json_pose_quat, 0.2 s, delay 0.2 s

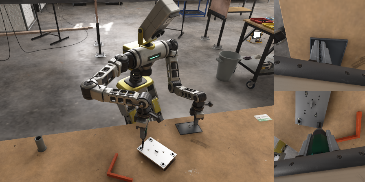R 421 -365 161, 2 1 -100, 53 -85 0, 35. L 470 56 16, 4 5 -100, 78 -63 0, 4. Base. Camera 944 -883 925, -62 55 -57, 65 76 2
{"right": {"position": [0.421, -0.365, 0.161], "rotation": [0.002, -0.962, -0.275, -0.011], "gripper": 0.035}, "left": {"position": [0.470, 0.056, 0.016], "rotation": [0.014, -0.902, -0.431, -0.031], "gripper": 0.004}, "base": [0.000, 0.000, 0.000]}

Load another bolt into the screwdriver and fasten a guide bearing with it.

{"right": {"rotation": [0.002, -0.961, -0.275, -0.010], "gripper": 0.025}, "left": {"position": [0.471, 0.056, 0.014], "gripper": 0.000}}
